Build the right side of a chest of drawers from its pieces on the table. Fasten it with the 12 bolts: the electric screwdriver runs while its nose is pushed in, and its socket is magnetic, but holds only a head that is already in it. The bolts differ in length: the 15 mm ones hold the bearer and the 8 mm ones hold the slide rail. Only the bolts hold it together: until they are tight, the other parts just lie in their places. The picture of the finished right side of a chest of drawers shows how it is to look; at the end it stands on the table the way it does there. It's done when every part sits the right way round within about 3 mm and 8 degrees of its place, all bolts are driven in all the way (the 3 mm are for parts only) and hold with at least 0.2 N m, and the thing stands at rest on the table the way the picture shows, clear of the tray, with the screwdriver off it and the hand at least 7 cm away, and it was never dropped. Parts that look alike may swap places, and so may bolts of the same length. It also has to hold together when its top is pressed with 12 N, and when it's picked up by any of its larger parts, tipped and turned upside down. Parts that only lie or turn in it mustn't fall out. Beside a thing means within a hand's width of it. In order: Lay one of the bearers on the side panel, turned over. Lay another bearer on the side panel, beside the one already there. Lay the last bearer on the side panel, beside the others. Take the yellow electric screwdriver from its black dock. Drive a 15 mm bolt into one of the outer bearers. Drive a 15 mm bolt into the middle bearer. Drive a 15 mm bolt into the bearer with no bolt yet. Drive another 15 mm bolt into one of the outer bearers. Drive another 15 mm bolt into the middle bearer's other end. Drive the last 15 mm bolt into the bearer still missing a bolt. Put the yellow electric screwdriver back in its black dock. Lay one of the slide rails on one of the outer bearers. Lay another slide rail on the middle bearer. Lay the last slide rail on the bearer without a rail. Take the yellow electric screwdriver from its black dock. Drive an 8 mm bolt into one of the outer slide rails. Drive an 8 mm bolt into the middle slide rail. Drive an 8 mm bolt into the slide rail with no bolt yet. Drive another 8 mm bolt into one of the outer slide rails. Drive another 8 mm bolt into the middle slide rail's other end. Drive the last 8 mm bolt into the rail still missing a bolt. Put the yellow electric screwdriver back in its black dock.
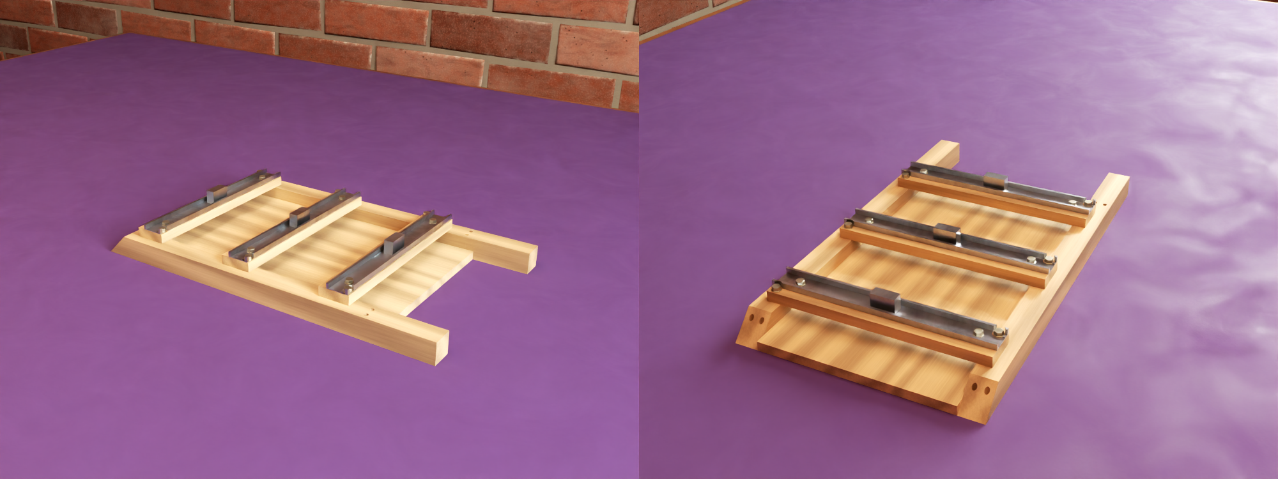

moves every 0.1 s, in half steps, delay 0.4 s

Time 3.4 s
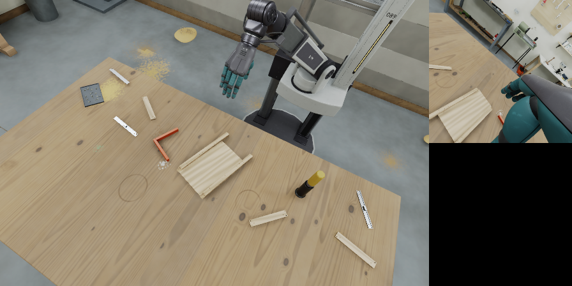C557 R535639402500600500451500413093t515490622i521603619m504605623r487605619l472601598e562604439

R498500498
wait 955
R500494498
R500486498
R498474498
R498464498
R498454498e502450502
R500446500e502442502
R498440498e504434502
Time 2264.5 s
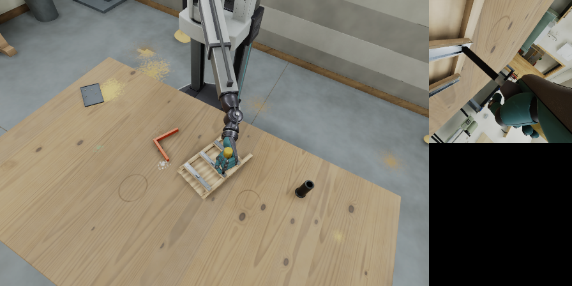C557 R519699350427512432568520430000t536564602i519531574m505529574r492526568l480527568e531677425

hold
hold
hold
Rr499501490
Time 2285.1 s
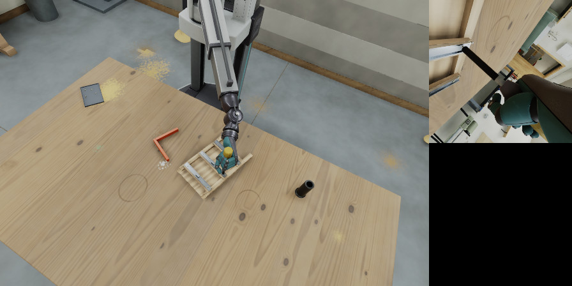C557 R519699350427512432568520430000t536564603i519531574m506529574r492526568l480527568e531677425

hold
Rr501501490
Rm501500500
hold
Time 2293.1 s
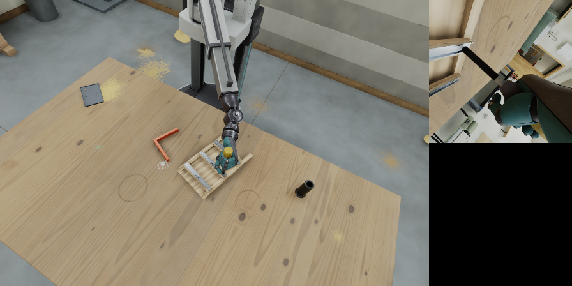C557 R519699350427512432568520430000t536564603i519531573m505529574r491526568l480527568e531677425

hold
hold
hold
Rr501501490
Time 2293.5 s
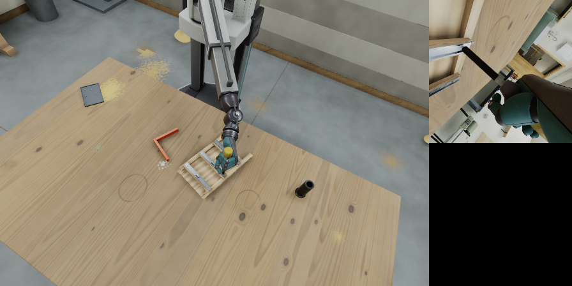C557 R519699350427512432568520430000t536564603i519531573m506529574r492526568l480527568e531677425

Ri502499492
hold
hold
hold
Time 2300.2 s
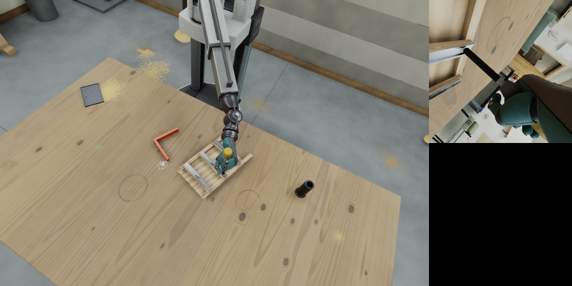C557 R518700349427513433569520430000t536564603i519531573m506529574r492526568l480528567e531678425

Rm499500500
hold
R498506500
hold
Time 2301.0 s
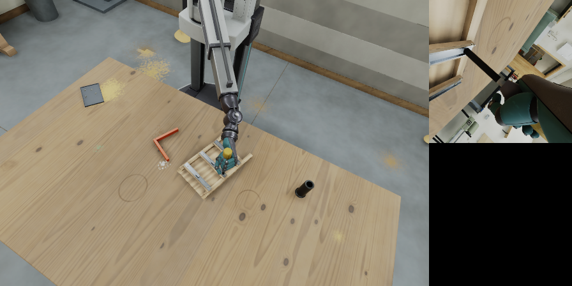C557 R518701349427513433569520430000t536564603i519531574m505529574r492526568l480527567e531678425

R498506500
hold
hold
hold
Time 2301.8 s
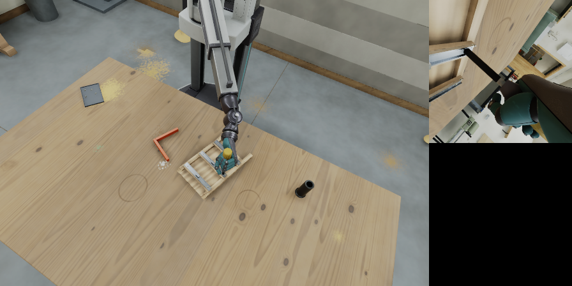C557 R518701349427513433569520430000t536564603i519531574m506529574r492526568l479527567e531678425

hold
hold
hold
hold
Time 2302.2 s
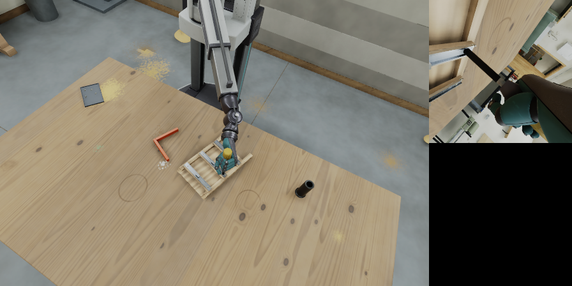C557 R518701349427513432569520430000t536564603i519532574m506529574r492526568l479528567e531678425

hold
Rt498503498i500499492
hold
R498506500
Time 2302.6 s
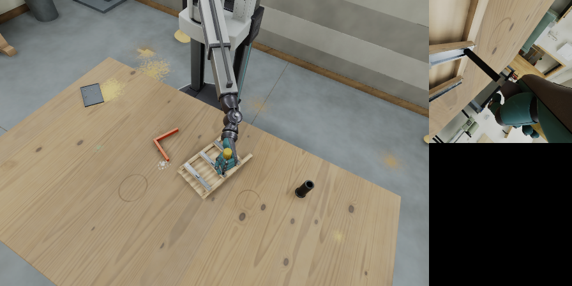C557 R518701349427513433569520430000t536564603i519532574m506529574r492526568l479527567e531678425

Rt498503498
Rt497503498
R500506498l503500484
Rt497503498i501498492
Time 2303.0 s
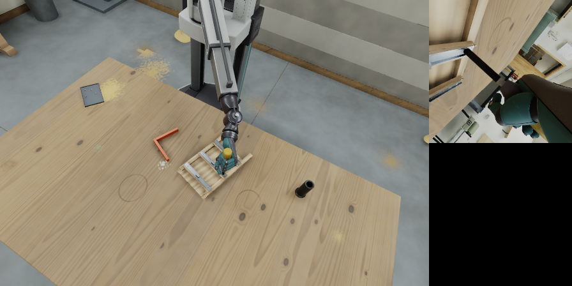C557 R518701349427513433569520430000t535564602i519532574m506529574r492526568l479527567e531678425

R498506500
Rt498503499
R498508500i502499492
Rt498504499
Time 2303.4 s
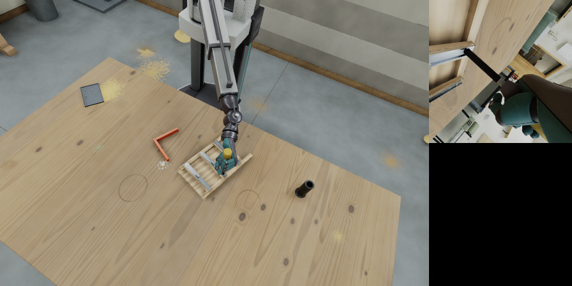C557 R518702349427513433569520430000t534565602i519532574m506529574r492526568l479527567e531678425

R500506500
Rm499500500l503501483
hold
Rt498504497
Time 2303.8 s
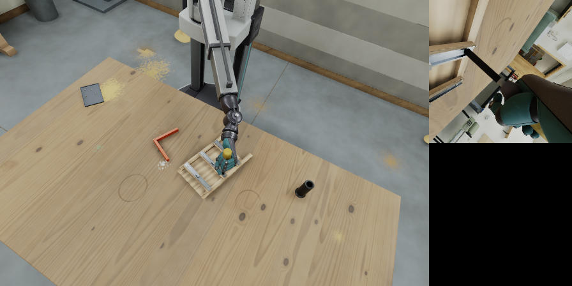C557 R518702349427514433569520430000t534565602i519531574m506529574r492526568l479527567e531678425

hold
hold
Rm501500500
Rt498504498
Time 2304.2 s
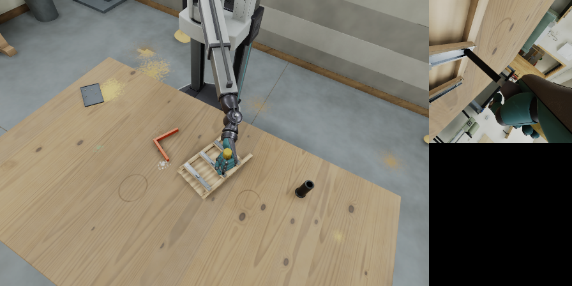C557 R518702349427514433569520430000t535565603i519532574m505529574r492526568l479527567e531678425

hold
hold
hold
hold
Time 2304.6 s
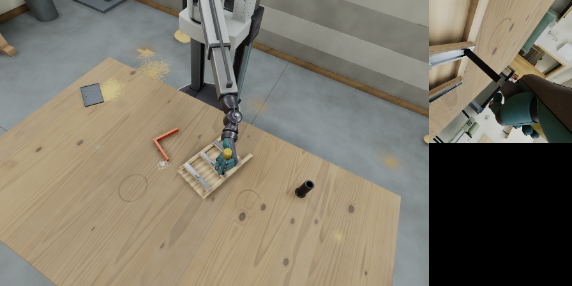C557 R518702349427514433569520430000t535565602i519532574m505529574r492526568l479527567e531678425

hold
Rm500501499
hold
Ri502499491
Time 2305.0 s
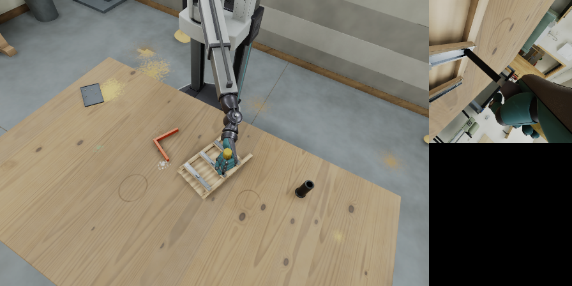C557 R518702349427513433569520430000t535565602i519532574m506529574r492526568l479527567e531678425

R500498500
R502492498500500504500t497505497
R509494489509500512500l503500483
R519500479519500521500m500499500
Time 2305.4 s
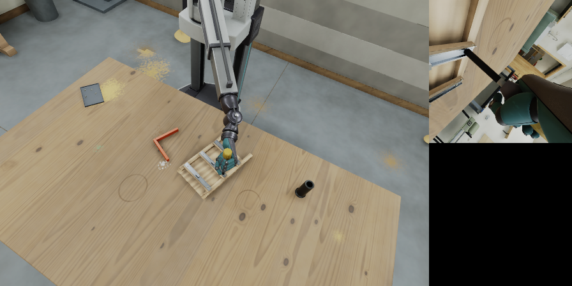C557 R518702349427513433569520430000t535565602i519532574m506529574r492526568l479527567e531678425

R525502474526500525500
R524506472526500525500
R524508472526500525500i502498491
R521510475526500525500
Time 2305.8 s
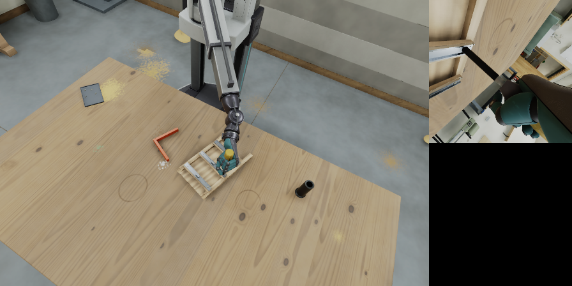C557 R521700347427512433567530432000t534565602i519532574m506529574r492526568l479527567e534675422

R513504483515500515500
R506496492
R502488496
R502484494m500500499l503500483
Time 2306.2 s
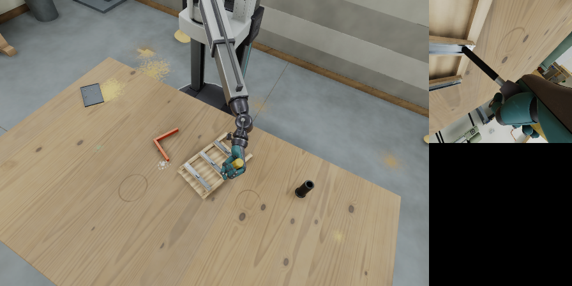C557 R526702342425511435559555441000t534566602i519532574m506529574r492526568l479527567e542672412

R500490496
hold
Rt498504498
hold
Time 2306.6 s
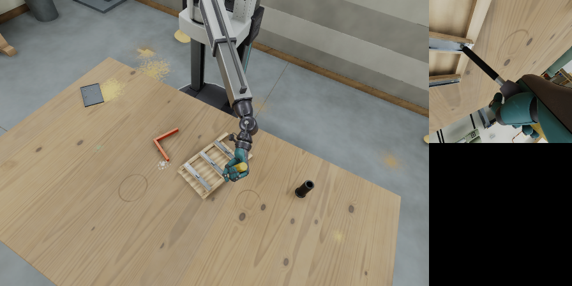C557 R527701340424510435557557442000t534566602i519532574m506529574r492526568l480527567e543671411

hold
hold
hold
Rt498504498
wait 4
Rt498504497
hold
Ri501498491
hold
hold
Rt499503498
hold
hold
Rt498503499r499501490
Rl504500482
hold
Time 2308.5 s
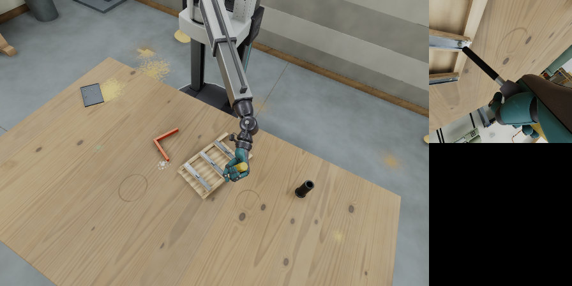C557 R527700340424510435557557441000t536565601i519531573m506529574r491526568l480527567e543671410

hold
Rl503500483
hold
Rm500501500r500501490
hold
Rt498503499
Ri500498491
hold
Rm500499500
hold
hold
hold
Rt498503498m500500499r501501490
Ri501498491
hold
hold
Rt498503498
hold
Rr500501490
Rl502500484
Rt499503498
Rr499501490
hold
Rl503500484
hold
Rt498503499
hold
hold
hold
Rr500502490
Rl504501483
hold
hold
Rm500500499
Rl503500484
hold
Rl502500484
Ri502499492
hold
hold
hold
Rr500501491
Ri501499492
Rl503500484
hold
hold
hold
hold
Ri500499491
hold
hold
Rl504501484
hold
hold
Rl503500484
Ri501498492
hold
hold
Rl503500484
hold
Rm499499500
hold
Rt498502499
Rl502500484
Rm501500499
hold
hold
Rl503501484
Rm500501500
Rt499503498
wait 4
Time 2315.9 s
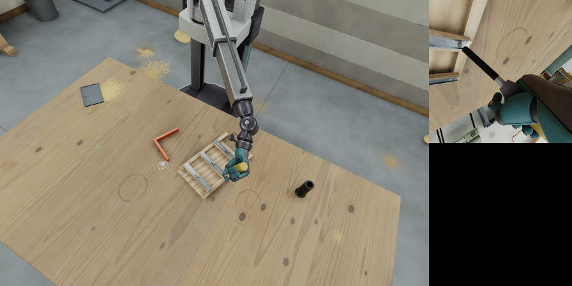C557 R527700340424510435557557441000t536565602i519531573m506528574r492526568l480528567e543671410

hold
hold
hold
hold
hold
Rt498503499
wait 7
Ri502499491
hold
Rt498504498m500499499
hold
hold
Ri501499491
hold
hold
Rm500501500
hold
hold
Rt498503497
Ri500498492
hold
hold
Rt498502499l503500483
hold
Rt498502500
hold
hold
hold
hold
Ri501499492
Rm501499499
hold
hold
hold
Rt499503499
Rm499500500r500500490
hold
hold
Rm500501500
hold
Ri502499492
hold
Rt498503498
Rr500501491
hold
Ri501499491
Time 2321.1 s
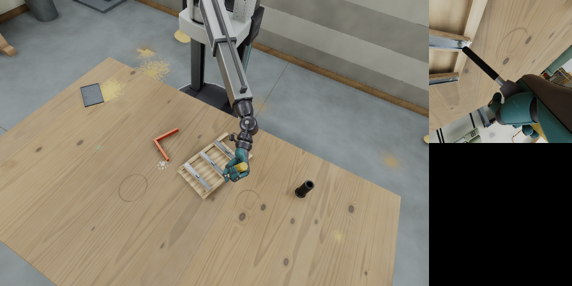C557 R527700340424510435557557441000t536565602i519532573m505528574r492526568l480527567e543671410

hold
hold
hold
hold
Rm500499499
Ri500499492
hold
hold
hold
hold
Rr500502491
hold
Rm500501500
hold
Rl503500484
hold
Ri501498492
hold
Rr500501490
hold
Rm500499499
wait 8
Rm500501500
hold
hold
hold
Rr499501490
Ri502499491
hold
hold
Rm500499500r500501490
hold
hold
Ri501499492
Rm500500499
hold
Rr500501490
hold
hold
hold
Ri500499491
hold
hold
Rm500501499
hold
hold
hold
hold
hold
Ri501499492
Rm501500500
hold
Rm500499500
hold
hold
hold
hold
Rr501501490
hold
hold
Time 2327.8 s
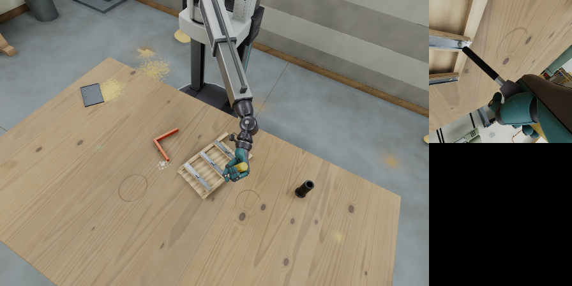C557 R527700340424510435557557441000t536565602i519531574m506529574r491526568l480527567e543671410

Ri502498492r500501490
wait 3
Rm500501500
hold
Ri501499492
Rt498501500r499501490
Rm500500499
hold
hold
Rt497501499i500499492
Rt497502499
Rm500499499r500501490
Rt497502499
hold
hold
Rt497503499
hold
Ri501499491
R498494502502502498500
R496480504502506494500i502499491
R491464511503510490500
R475464524503522482500
R460474536504532474500
R447490549504544466500t498503498m500501500r501501490
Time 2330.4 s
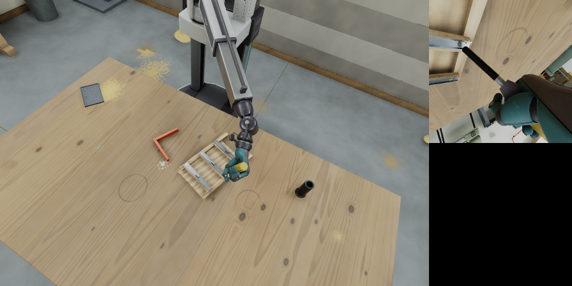C557 R527700340424511436557557441000t534565602i519532573m506529574r491526568l480527567e544669410

R439498560504550462500
R436504564504554460500t498504498
R434508564503556458500r500501490
R432508566501558458500
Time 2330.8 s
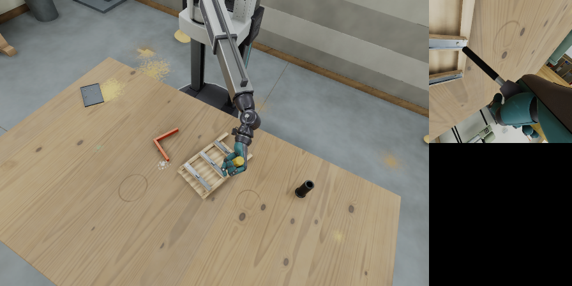C557 R521694347416524451554550432000t534565602i519532574m506529574r491526568l480527567e541660412

R432506568502558460500m500499500
R430506566502558462500
R428506564500560462500
R428506566500560462500
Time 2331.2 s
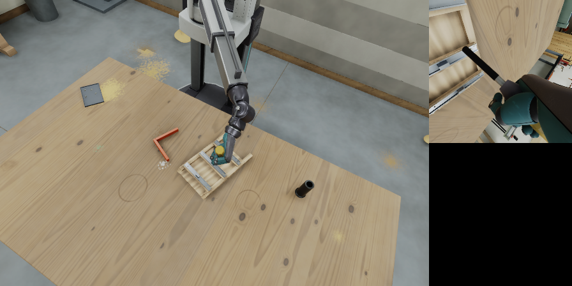C557 R508697361414549484537538415000t535565602i519532574m506529574r492526568l480527567e532654415

R426506569500560462500
R426508569498562464500
R426508569498562466500m500500499l502500484
R424508569498562466500i502498492
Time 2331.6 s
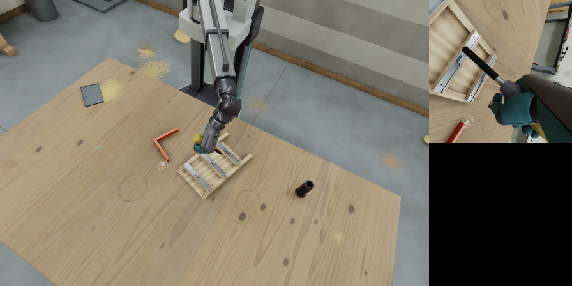C557 R494699376432571517509531405000t535565602i519532574m506529574r492526568l480527567e518649418

R422508569498560466500t497503498r499501490
R420506571498562466500
R422504575498562466500t498502499l503500484
R422504577498562468500t499500500
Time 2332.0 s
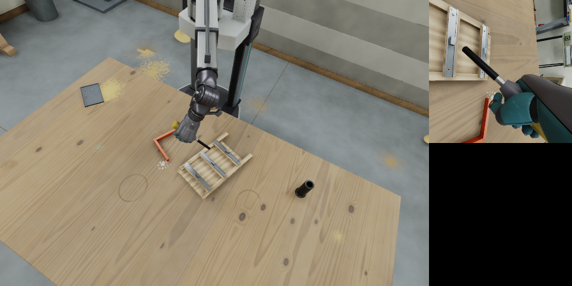C557 R481702392464585539475531408000t535565602i519532574m506529574r492526568l479527567e499646424

R422506577498560468500r500501490
R422506575498560468500t499501500
R420508577498560468500i502499491
R419508581498560468500l503500483
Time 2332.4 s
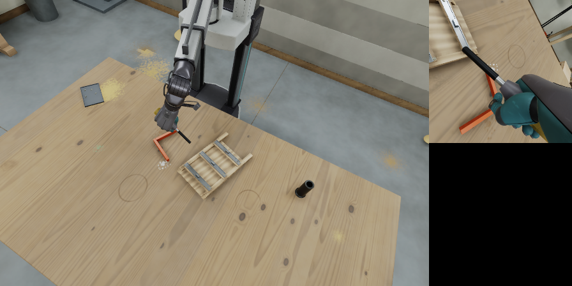C557 R466704407505590544447540425000t535565602i519531574m506529574r491526568l479527567e477645434

R419510585500560468500
R419512583500560468500i501499491m500501499
R419516581500560468500
R419516579500558468500
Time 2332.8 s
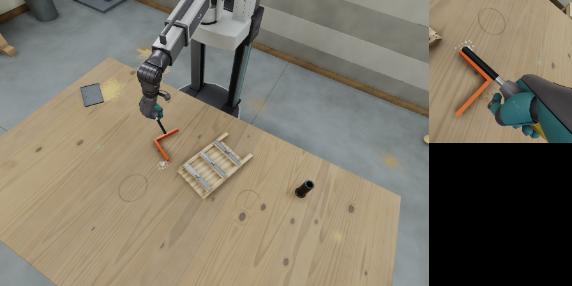C557 R452705423544584531430553452000t536564603i520531574m506529574r491526568l480527567e453646449

R421516579500558468500r501501490
R423516585500556466500
R425516591498556466500l504501483
R423516593498554466500
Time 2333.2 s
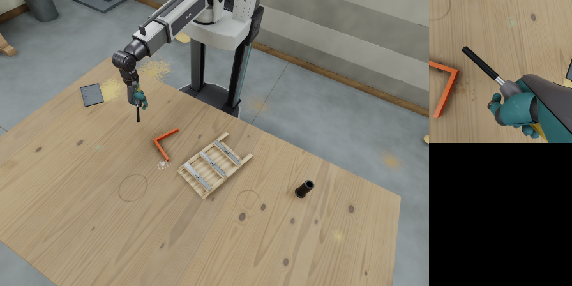C557 R436708440571570504431571483000t536564603i519531574m506529574r491526568l480527567e431651468

R425514591500552466500m500499500
R425516589500552464500
R429516582498550464500l503500484
R431516578496546464500r500501491
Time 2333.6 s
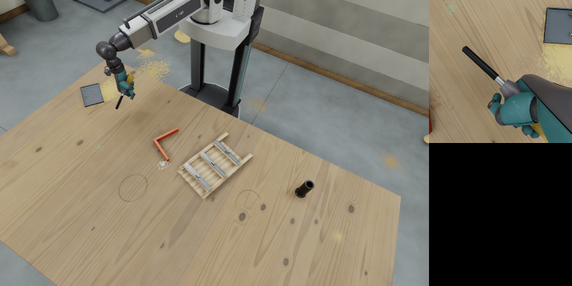C557 R421711456582550470450586507000t536564603i519531574m506529574r492526568l480527567e411658491

R436514574496542466500l502500484
R446518565498534472500i500499491
R459524553499526478500r499501491
R474530532499516486500
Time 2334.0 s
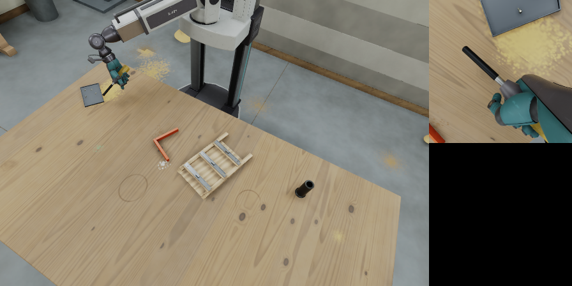C557 R405713474575527439481596519000t536564603i519531574m506529574r492526568l480528567e395668514

R487534517500510494500
R496524504i501500491
R500510500502500500500
hold
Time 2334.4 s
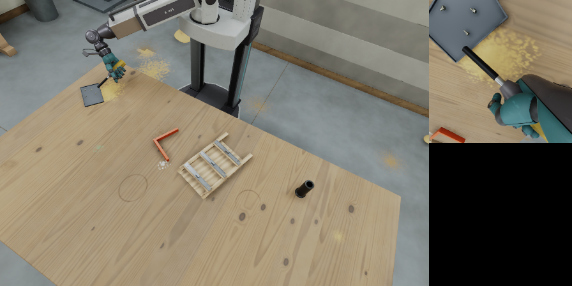C557 R394717486562511422505598518000t536564603i519531573m506529574r492526568l480527567e387677529

R500498498502500502500
Rr500501491
hold
Ri501499492m500501500
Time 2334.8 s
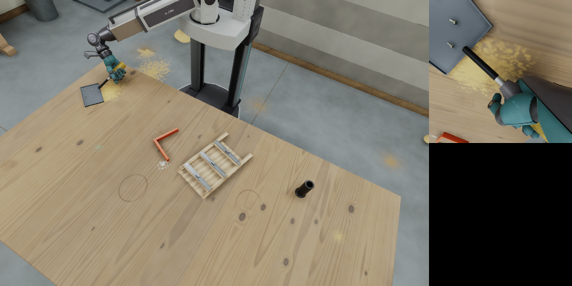C557 R393721487560509421508598517000t536564603i519532573m506529574r491526568l480527567e386680530

Rl503501484
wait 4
Rr501501491
Rm500499499
Ri502499492
Rr500501491
hold
hold
hold
Ri501499492
hold
hold
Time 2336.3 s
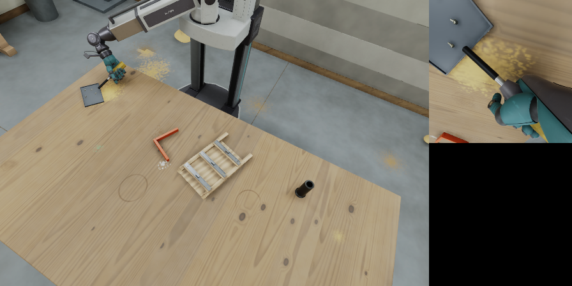C557 R393721487560510421507598517000t536564603i519531574m505529574r492526568l480527567e386680530

hold
hold
Rr499501491
hold
hold
hold
Rm500500501
Rr500501491
hold
hold
Ri500499492m500500499
hold
hold
hold
hold
Ri501499492
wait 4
Rr501501491l502500485
hold
hold
hold
Rr500501491
hold
Ri502499493
Rm500501499l503501484
hold
hold
Rt498502499r499501491
hold
Ri501499492
Rt497503498m500499500
hold
R498500498
R498500492t498502499
R499502488t499501500
R499502488r500501492
R499502488502502502500
R497502488
R499502486
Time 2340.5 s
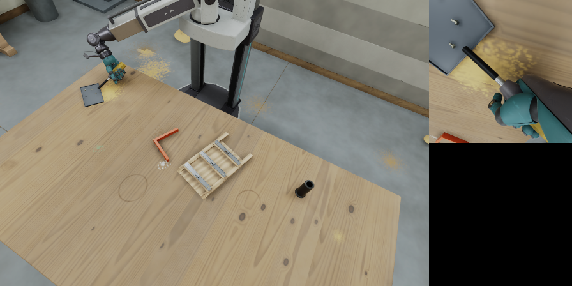C557 R393721486560510421507598517000t535564602i519531574m505529574r491526568l480527567e386680529

R499500486
R499500488i500499492
R499504490
R500506492r501501491
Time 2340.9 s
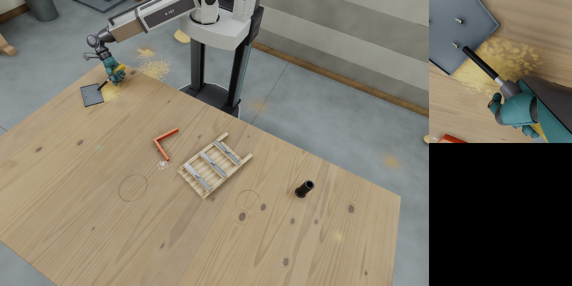C557 R392722484560510420507598518000t536564602i519531574m505529574r491526568l480527567e386680527

R500506494
R500504498500502502500
R498504500
R498504500i501499492
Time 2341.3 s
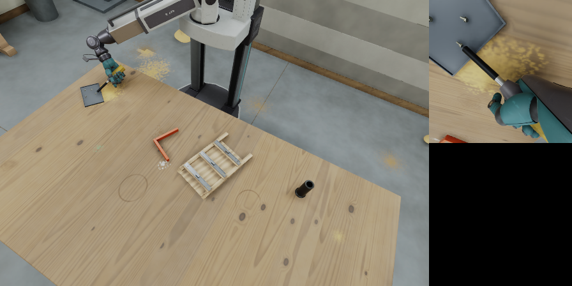C557 R392723482560510420507598518000t536564602i519532573m505529574r492526568l480527567e386681526

R498506498t498502499
R500498498r500501492
Rt497503499
R500498500m500501500
